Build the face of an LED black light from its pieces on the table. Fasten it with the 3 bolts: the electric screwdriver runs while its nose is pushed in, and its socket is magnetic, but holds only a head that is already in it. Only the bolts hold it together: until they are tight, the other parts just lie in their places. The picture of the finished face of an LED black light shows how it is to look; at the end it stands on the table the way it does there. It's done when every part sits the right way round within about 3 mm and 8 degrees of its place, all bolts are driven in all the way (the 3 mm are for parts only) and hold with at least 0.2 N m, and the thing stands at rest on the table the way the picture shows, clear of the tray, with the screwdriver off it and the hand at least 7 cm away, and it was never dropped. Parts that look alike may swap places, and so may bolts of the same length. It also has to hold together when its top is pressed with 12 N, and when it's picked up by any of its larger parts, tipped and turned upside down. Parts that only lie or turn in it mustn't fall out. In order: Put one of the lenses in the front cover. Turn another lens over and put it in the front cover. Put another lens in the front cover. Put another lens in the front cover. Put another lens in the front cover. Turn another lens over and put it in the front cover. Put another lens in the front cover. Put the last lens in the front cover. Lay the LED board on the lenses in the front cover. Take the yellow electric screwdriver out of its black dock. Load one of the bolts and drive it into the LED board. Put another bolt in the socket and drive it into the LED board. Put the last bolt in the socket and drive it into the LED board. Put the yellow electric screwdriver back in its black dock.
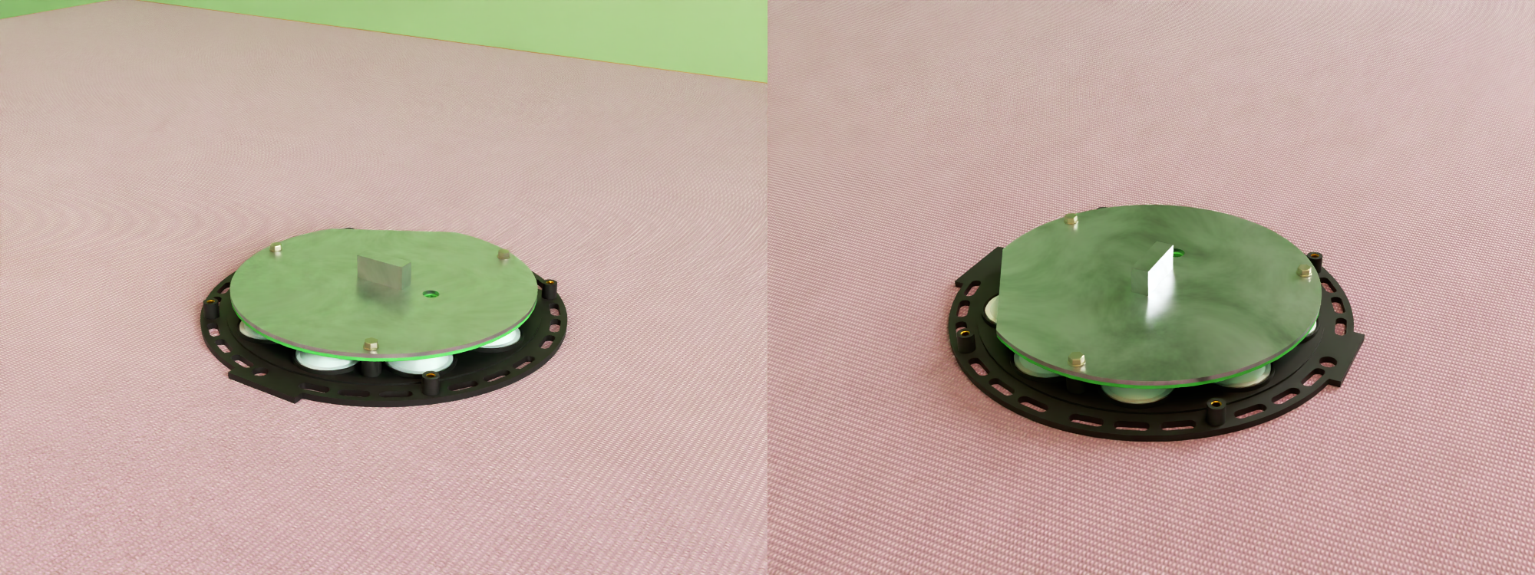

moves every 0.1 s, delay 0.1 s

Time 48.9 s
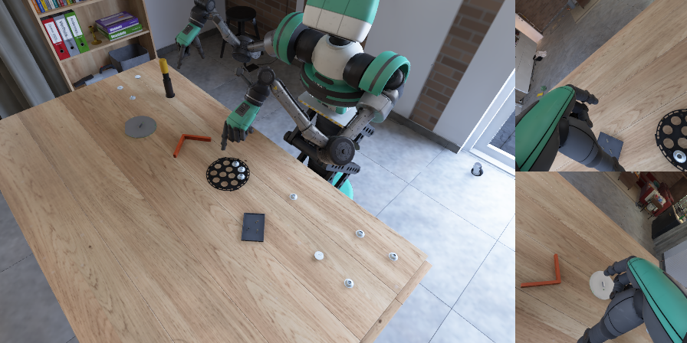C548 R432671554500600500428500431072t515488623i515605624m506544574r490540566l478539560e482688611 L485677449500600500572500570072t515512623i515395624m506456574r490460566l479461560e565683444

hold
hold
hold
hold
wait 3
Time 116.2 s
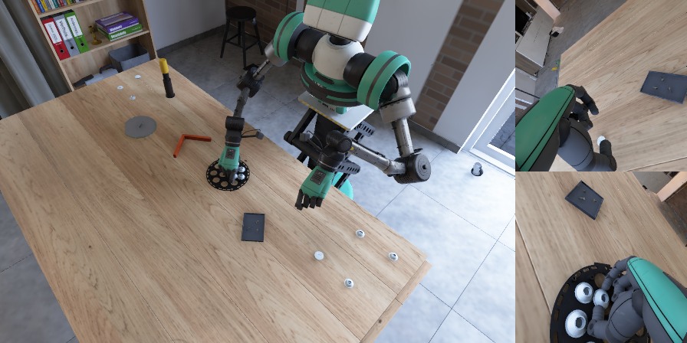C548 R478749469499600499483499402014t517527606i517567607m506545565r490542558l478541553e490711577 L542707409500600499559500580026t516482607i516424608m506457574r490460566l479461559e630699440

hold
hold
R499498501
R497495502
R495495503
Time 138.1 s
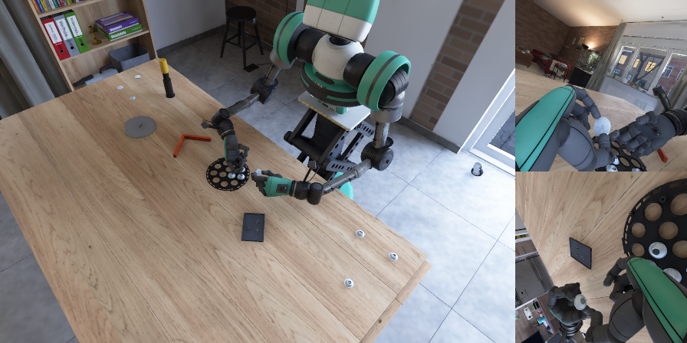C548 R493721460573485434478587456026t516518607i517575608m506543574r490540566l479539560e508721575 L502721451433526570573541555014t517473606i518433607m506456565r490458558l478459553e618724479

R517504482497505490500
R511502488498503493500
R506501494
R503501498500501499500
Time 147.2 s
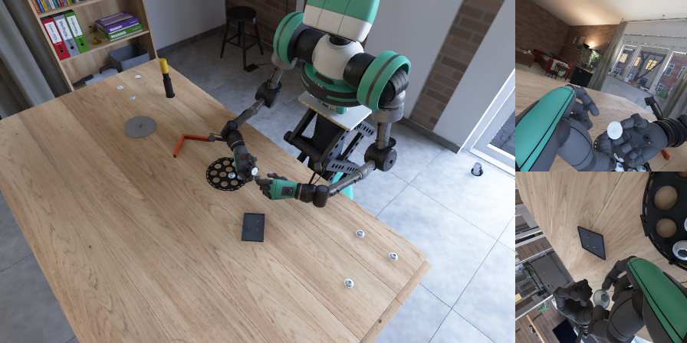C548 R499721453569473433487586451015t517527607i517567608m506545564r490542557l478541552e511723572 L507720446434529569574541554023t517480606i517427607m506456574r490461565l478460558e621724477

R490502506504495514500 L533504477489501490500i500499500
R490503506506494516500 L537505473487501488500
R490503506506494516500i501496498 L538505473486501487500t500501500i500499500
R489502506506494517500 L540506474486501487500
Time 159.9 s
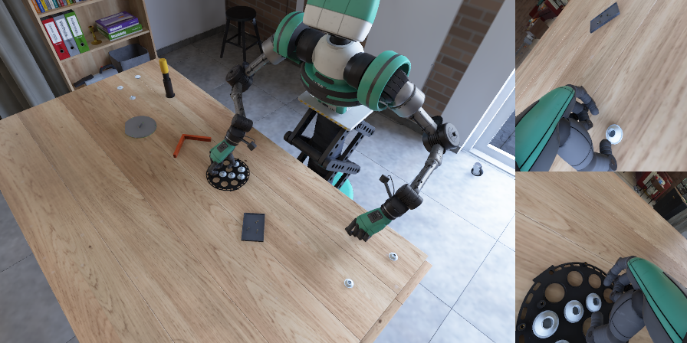C548 R467744472500600500417500444027t516518607i517576608m506544574r490540566l479539560e479701571 L593746405500600500596500529025t517481606i517425607m506456574r490460566l479461560e667696477

L503510504
L502509502
L501507501
hold
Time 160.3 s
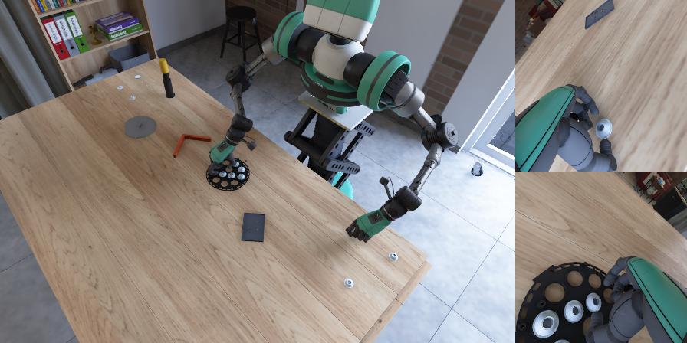C548 R467744472500600500417500444027t516518607i517576608m506544574r490540566l479539560e479701571 L594750407500600500596500528025t517481606i517425607m506456574r490460566l479461560e667697478

hold
L500500500
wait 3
Li499499500
Lt500498500i500502501
Li500501500
Lt500496499i501504499m500500497r500500497l500500498
Ll500500497
Lt500497499i500503499m500500497r500500497l501500497
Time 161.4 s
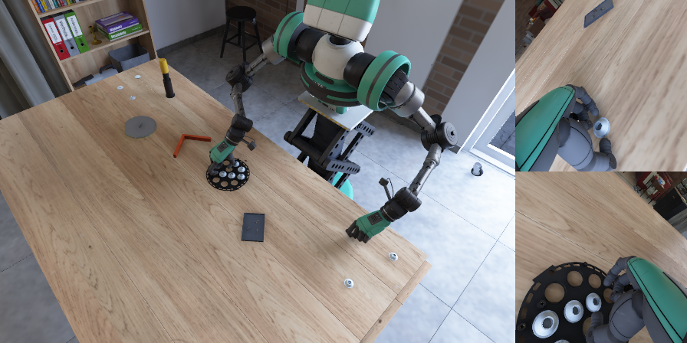C548 R467744472500600500417500444027t516518607i517576608m506544574r490540566l479539560e479701571 L594751407500600500596500529023t517479606i517427607m506456574r490460566l479461559e666697478

L500500500t500498500i500502500m500500497r500500497l501500497
Lm500500497r500500497
Lt500498500i500502500m500500497r500500497l500500498
L500500500t500498500i500503500m500500497l500500498
Lt500497500m500500497r500499498l500499498
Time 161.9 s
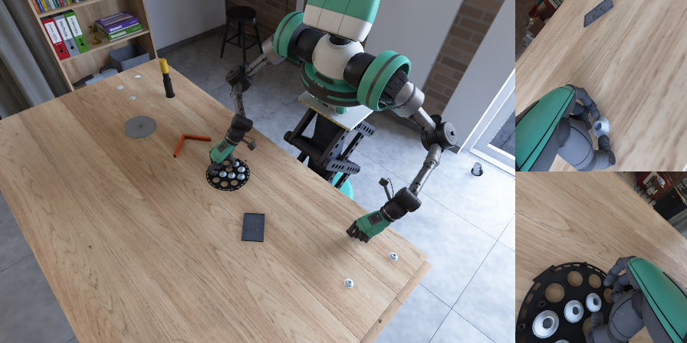C548 R467744472500600500417500444027t516518607i517576608m506544574r490540566l479539560e479701571 L594751407500600500596500529016t517475606i517431606m506456568r490460560l479461555e666697478

L500501500
Lt500497500i500502500m500499499l500499499
Lm500499499r500499499
Li500503500
Lt501497499r499499499
Lr499499499
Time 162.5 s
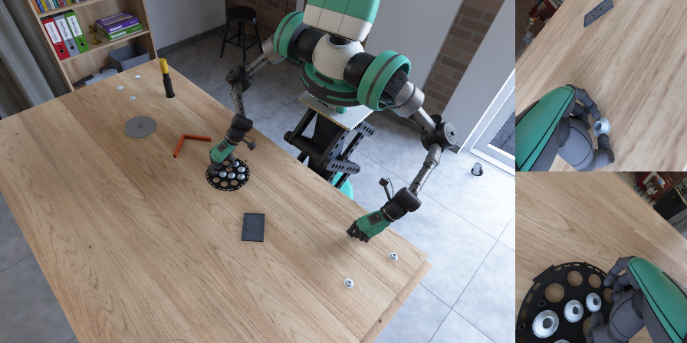C548 R467744472500600500417500444027t516518607i517576608m506544574r490540566l479539560e479701571 L594751407500600500596500529014t517473606i517433607m506455565r490459558l479459553e666697478

Lt501496499i501504499
Ll500500499
hold
Le498504503
hold
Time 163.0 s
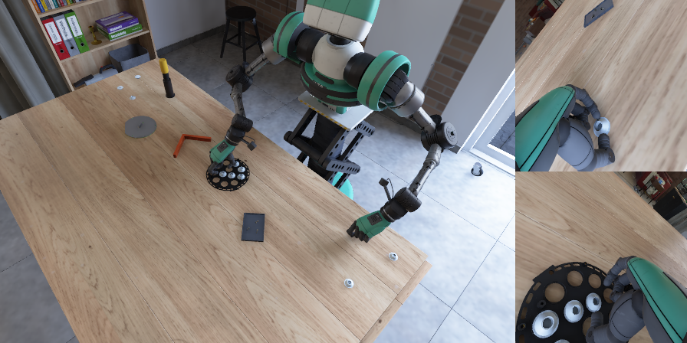C548 R467744472500600500417500444027t516518607i517576608m506544574r490540566l479539560e479701571 L594751406500600500596500529014t517473606i518433607m506455565r490458557l478459552e666697478

hold
hold
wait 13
R500498500 L500500501
R500491500 L499492501
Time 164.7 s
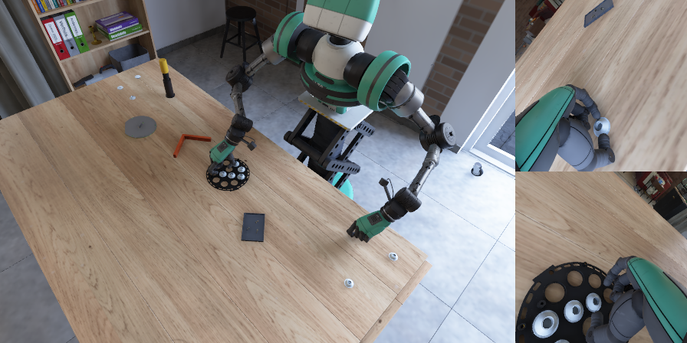C548 R467744472500600500417500444027t516518607i517576608m506544574r490540566l479539560e479701571 L594751406500600500596500529014t517473606i518433607m506455565r490458557l478459552e666698479

R500482501 L497482501
R500470502 L487474503
R499460504500498500500 L475472507500501500500
R498454507501493500500e486483504 L463480511
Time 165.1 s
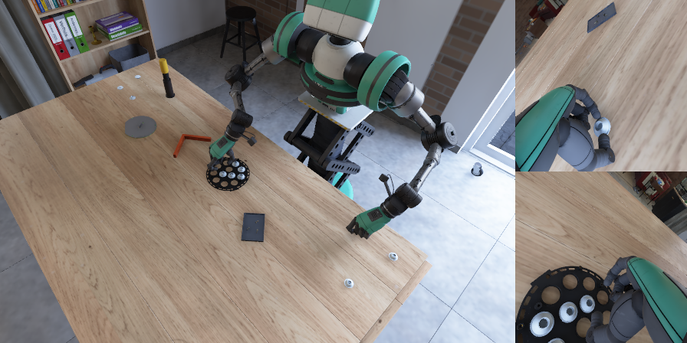C548 R467736472500600500417500444027t516518607i517576608m506544574r490540566l479539560e477700571 L592744407500600500596500529014t517473606i518433607m506455565r490458557l478459552e666697478

R497452509501487500500 L454491515500501500500
R496451511500484500500 L450497515500502501500
R496451513500484499500 L449498514
R496451514501485499500 L449499514500501501500
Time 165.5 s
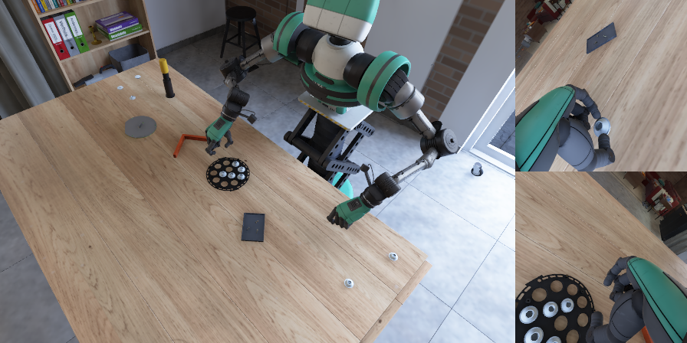C548 R465713476499600500429499430027t516518607i517576608m506544574r490540566l479539560e470690576 L571739413500600500597500526014t517473606i518433607m506455565r490458557l478459552e660698465

R496451514501486500500 L449499515500501500500
R496452513500485500500 L450499515500502500500i500503499
R495454511500484499500e491478507 L450498515e463517484
R495454512500483499500 L450498517499501502500i500504499
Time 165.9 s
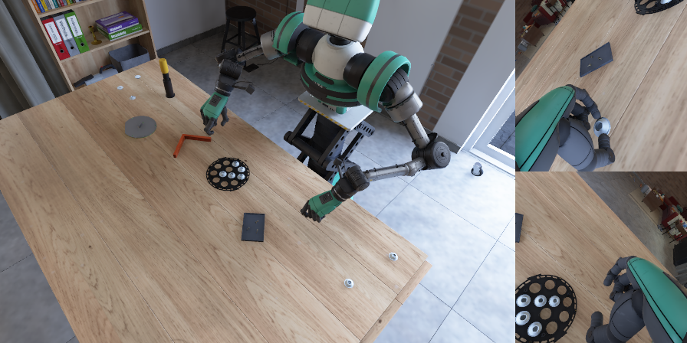C548 R464692482499600500447500415027t516518607i517576608m506544574r490540566l479539560e466681579 L549739419501600500597499524014t517473606i518433607m506455565r490458557l478459552e647703454

R495453513500482499500 L450499519499501501500
R496456512500484500500 L450501520500502501500
R497461510500487500500 L450501520
R498472507500491499500 L452500522500501501500
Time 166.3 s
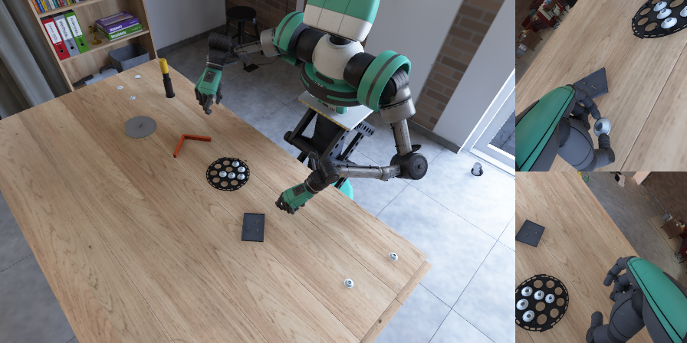C548 R462673487499600500469500405027t516518607i517576608m506544574r490540566l479539560e463673578 L527739427500600500598500522014t517473607i517433608m506455565r490458557l478459552e627710451

R499482505500494499500 L453498524500502500500t500496498
R499491503500497500500 L453497526
L453497526499501501500
R500500500 L454497527499501501500
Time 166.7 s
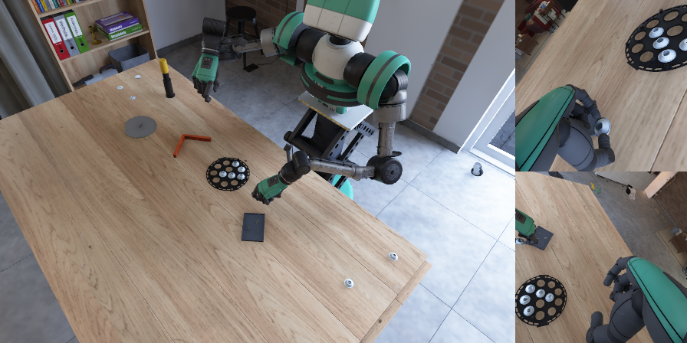C548 R461666489499600500476500403027t516518607i517576608m506544574r490540566l479539560e463672577 L506738437501600500598499520014t517473606i517433608m506455565r490458557l478459552e607714452

L455498527500502501500
L456499528
L457501530500501501500e461495509
L457502530500501501500t499496499e463486499
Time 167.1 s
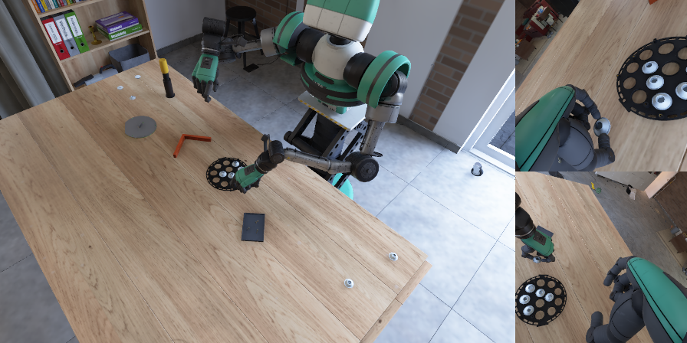C548 R461666489500600500476500403027t516518607i517576608m506544574r490540566l479539560e463672577 L486738448500600500598500518014t517473606i517433608m506455565r490458557l478459552e589712456

L457503528500501501500e463482498
L458504526500501501500
L462506525500502501500
L471511519
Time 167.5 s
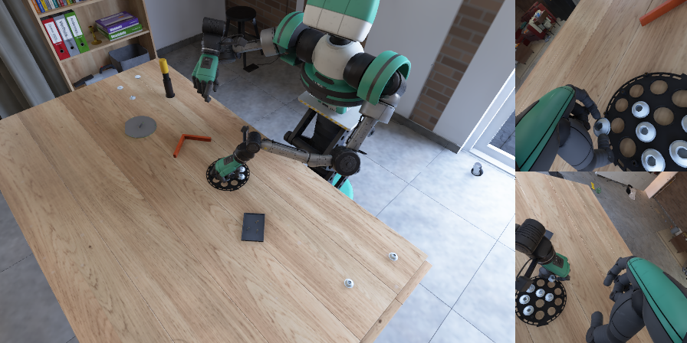C548 R461666489500600500476500403027t516518607i517576608m506544574r490540566l479539560e463672577 L470739459500600499599500517014t516473607i517433608m506455565r490458557l478459552e576707457

L481517512
L491519505
L498516501
L501509500
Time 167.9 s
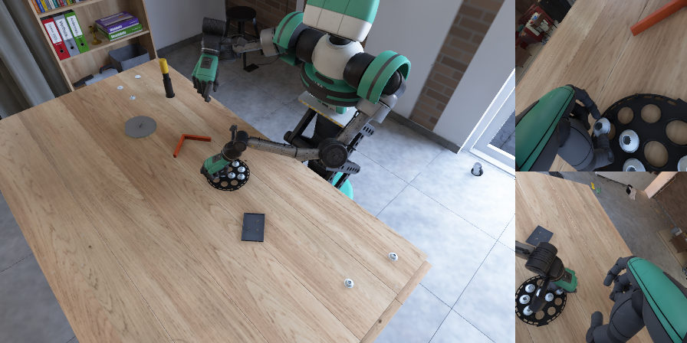C548 R461666489500600500476500403027t516518607i517576608m506544574r490540566l479539560e463672577 L460745464500600499599500515014t516473607i517433608m506455565r490458557l478459552e568705463

L501503500t501496499
hold
hold
hold
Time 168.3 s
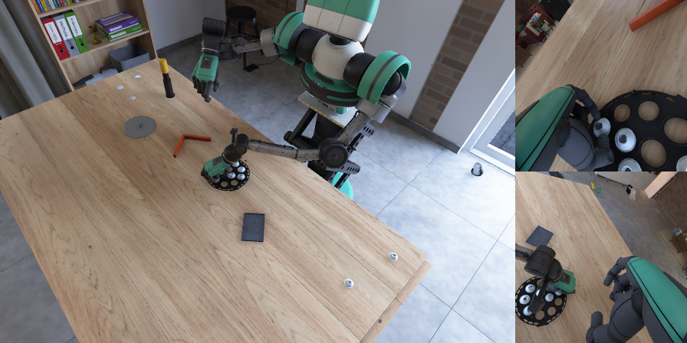C548 R461666489500600500476500403027t516518607i517576608m506544574r490540566l479539560e463672577 L460748464500600499599501515014t516473607i517433608m506455565r490458557l478459552e569705463

hold
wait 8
L500501499
L501502498
hold
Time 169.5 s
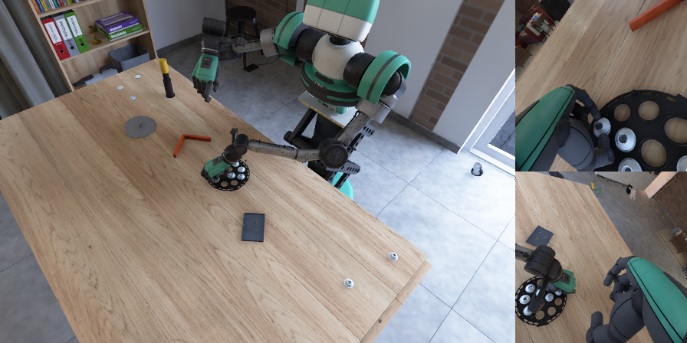C548 R461666489500600500476500403027t516518607i517576608m506544574r490540566l479539560e463672577 L460748464500600499599501515014t517473607i517433608m506455565r490458557l478459552e569705463

L501501500
hold
L500502500
hold
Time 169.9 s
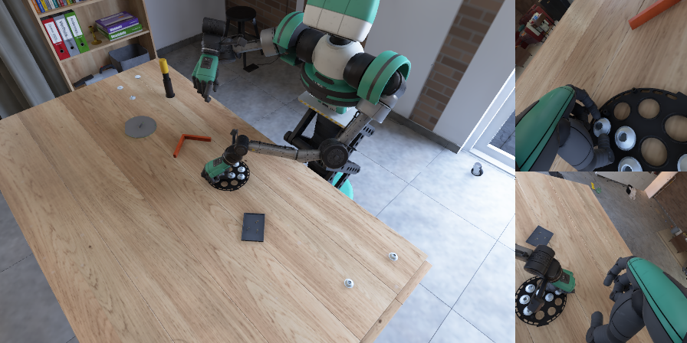C548 R461666489500600500476500403027t516518607i517576608m506544574r490540566l479539560e463672577 L461748464499600499599501515014t517473607i517433608m506455565r490458557l478459552e569706463

hold
hold
Li501505498
hold
hold
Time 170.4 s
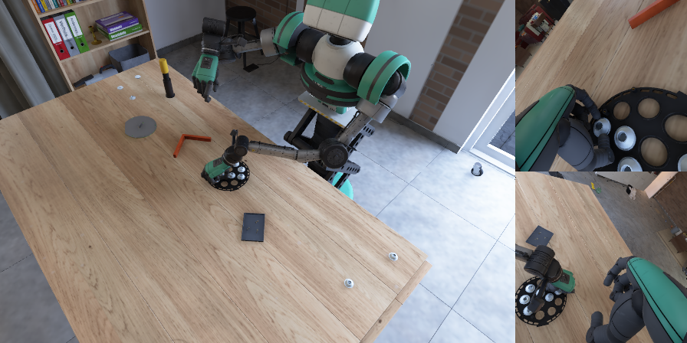C548 R461666489500600500476500403027t516518607i517576608m506544574r490540566l479539560e463672577 L460749464500600499599501515014t517473607i517434608m506455565r490458557l478459552e569706463

Li501504498
hold
Lt500496498
hold
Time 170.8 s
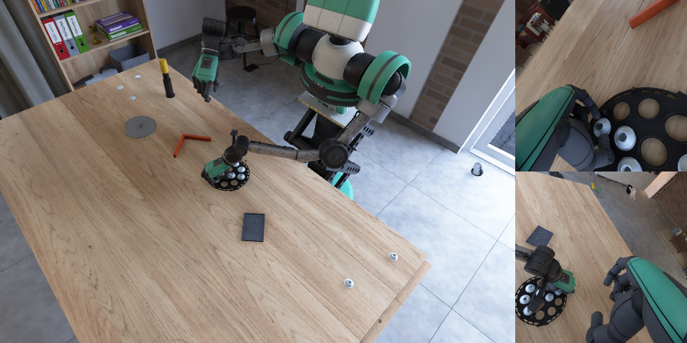C548 R461666489500600500476500403027t516518607i517576608m506544574r490540566l479539560e463672577 L460749464499600499599501515014t517473607i518434608m506455565r490458557l478459552e569706463

hold
hold
hold
Lt500497499i500503499
Lt500499500i500501500
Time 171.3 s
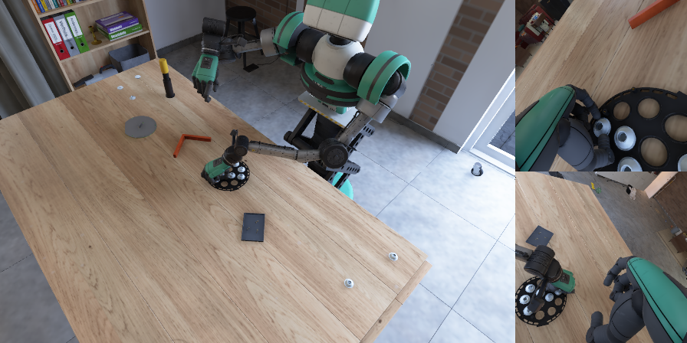C548 R461666489500600500476500403027t516518607i517576608m506544574r490540566l479539560e463672577 L460749464499600499599501515014t517473607i518434608m506455565r490458557l478459552e569706463

Lt500501500i500499500
hold
Lt500502500i500497500
Lt500503500i500497500m500501503r500501502l500501502
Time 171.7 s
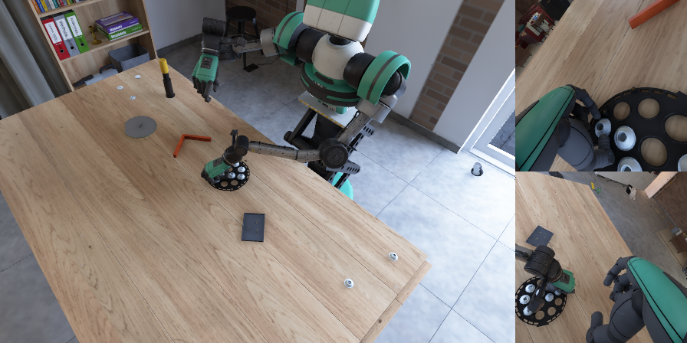C548 R461666489500600500476500403027t516518607i517576608m506544574r490540566l479539560e463672577 L460749464499600499599501515015t517474607i518433608m506455565r490458557l478459552e569706463

Li499497500m500501506r500501504l500501504
Lm500501507l500501503
Lt500502500i499498500m500500506l501502503
L500497500i500498500r500500502l501501503
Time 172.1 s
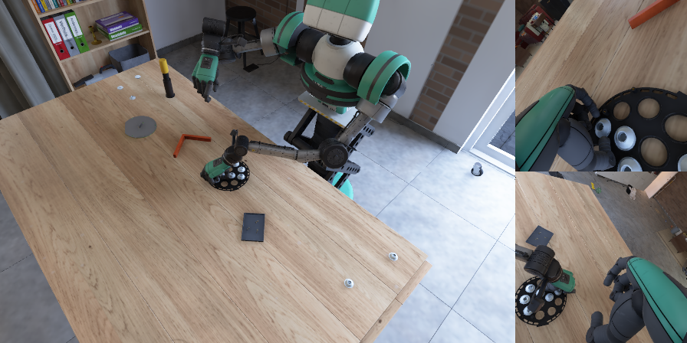C548 R461666489500600500476500403027t516518607i517576608m506544574r490540566l479539560e463672577 L460749464499600499599501515019t517477607i517430608m506457571r490459561l478460555e569706463

L500493500
L501490500t500504500i500496500m500500501r500500502
L501489501r500500502l500500502
L500490500r500500502
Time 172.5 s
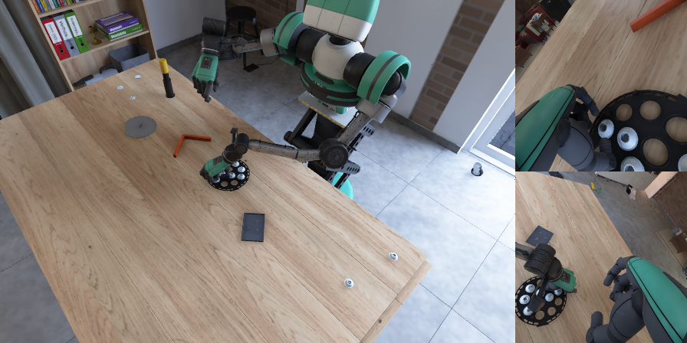C548 R461666489500600500476500403027t516518607i517576608m506544574r490540566l479539560e463672577 L461745464499600499599501515025t517481607i517425608m506456574r490459564l479461558e569705462

L500492500r500500502
L500496500
Lr500501501
hold
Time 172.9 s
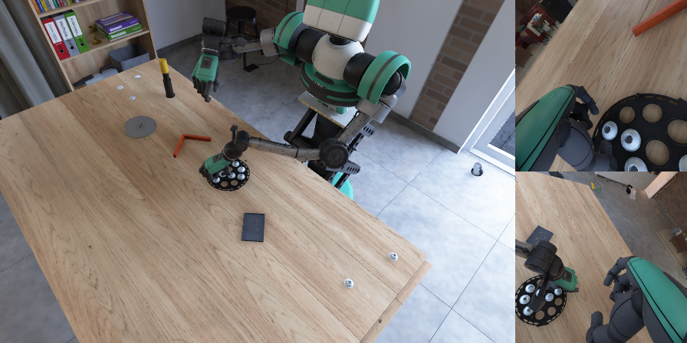C548 R461666489500600500476500403027t516518607i517576608m506544574r490540566l479539560e463672577 L461743464499600499599501515026t517482607i517425608m506456574r490460566l478462560e569705462

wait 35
L500497499
L501490498
L505483496
L515481488
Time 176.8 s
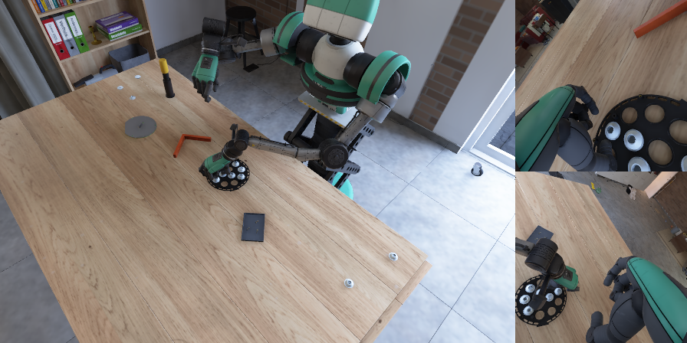C548 R461666489500600500476500403027t516518607i517576608m506544574r490540566l479539560e463672577 L461740463499600499599501515026t517482607i517425608m506456574r490460566l478462560e569704461

L525483478
L532490469500499499500e528501473
L536496466
L538501465501499499500
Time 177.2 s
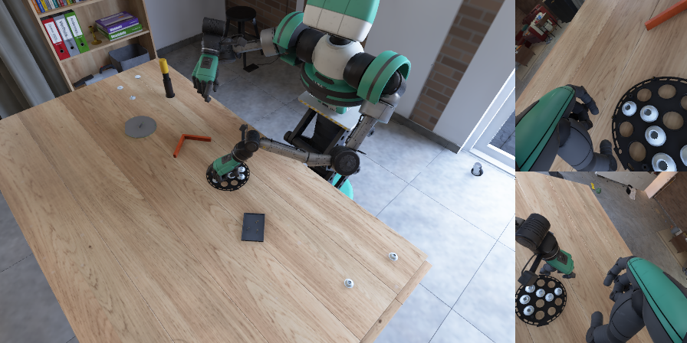C548 R461666489500600500476500403027t516518607i517576608m506544574r490540566l479539560e463672577 L472735453500600499599501516026t517482607i517425608m506456574r490460566l478462560e577705454

L538502466
L539500465
L539499464500499500500
L537500464
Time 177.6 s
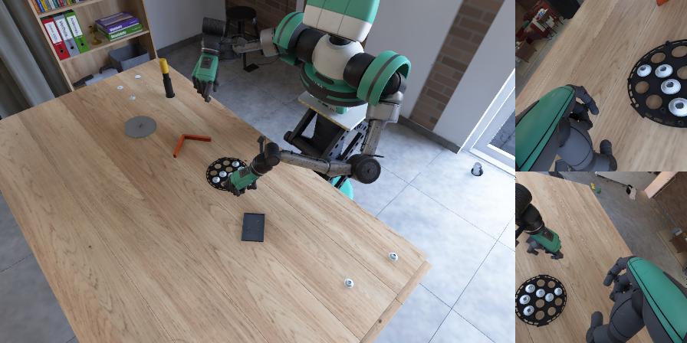C548 R461666489500600500476500403027t516518607i517576608m506544574r490540566l479539560e463672577 L491735436499600499598501518026t517482607i517425608m506456574r490460566l478462560e597707445

L535501465
L536500466
L538499466500499499500
L539500466e535488489
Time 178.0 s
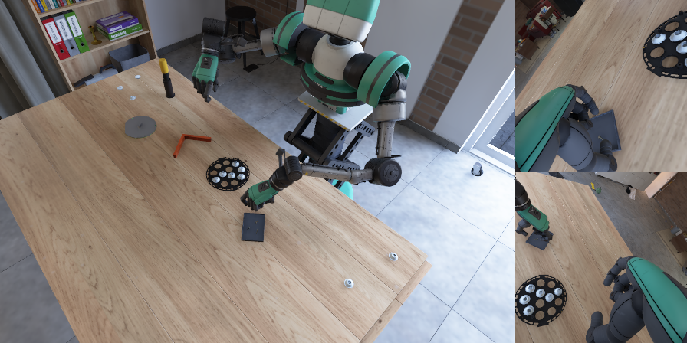C548 R461666489500600500476500403027t516518607i517576608m506544574r490540566l479539560e463672577 L507735422500600499598501519026t517482607i517425608m506456574r490460566l478462560e612704441

L538501465
L537501465500499500500
L538501465
L539500465501499499500
